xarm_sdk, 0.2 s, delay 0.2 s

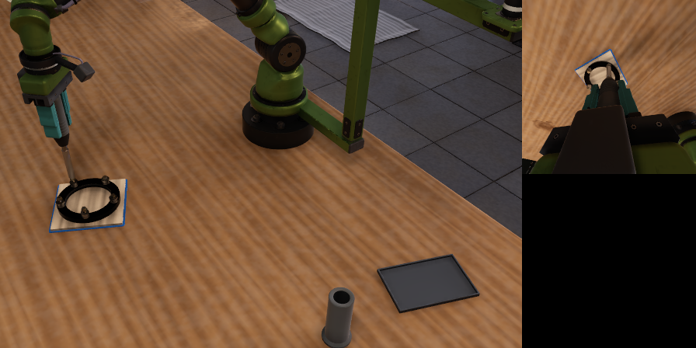R 480 -50 168, 1 0 -100, -71 -71 0, 34. Camera 685 932 802, -44 -64 -63, -83 56 0
arm.set_servo_cartesian([480.4, -49.6, 167.9, -179.8, -0.4, -44.9])
arm.set_gripper_position(306)

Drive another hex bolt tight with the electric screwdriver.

arm.set_servo_cartesian([479.9, -47.9, 164.9, -179.7, -0.4, -44.9])
arm.set_gripper_position(0)
